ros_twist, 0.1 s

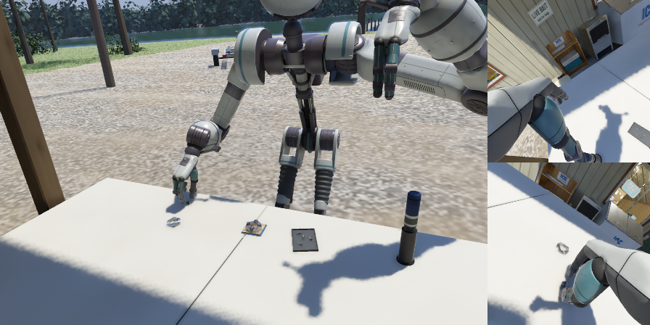R 498 -329 33, 8 -2 -100, 99 -14 8, 15, tips 21 33 153, 23 83 155, 9 54 93. L 591 378 507, 0 0 -100, -100 0 0, 119, tips 21 14 152, 30 -130 154, 6 -130 154. Base. Camera 1448 436 675, -81 -43 -39, -43 90 -8

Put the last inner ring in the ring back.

right_twist: {linear: {x: 0.000, y: 0.000, z: -0.034}, angular: {x: 0.00, y: 0.00, z: 0.00}}
right_gripper: {position: 0.015}
right_thumb: {thumb_x: 0.000, thumb_y: 0.000, thumb_z: 0.000}
right_index: {index_x: 0.000, index_y: 0.000, index_z: 0.000}
right_middle: {middle_x: 0.000, middle_y: 0.000, middle_z: 0.000}
left_twist: {linear: {x: 0.000, y: 0.000, z: 0.000}, angular: {x: 0.00, y: 0.00, z: 0.00}}
left_gripper: {position: 0.119}
left_thumb: {thumb_x: 0.000, thumb_y: 0.000, thumb_z: 0.000}
left_index: {index_x: 0.000, index_y: 0.000, index_z: 0.000}
left_middle: {middle_x: 0.000, middle_y: 0.000, middle_z: 0.000}
cmd_vel: {linear: {x: 0.000, y: 0.000}, angular: {z: 0.00}}
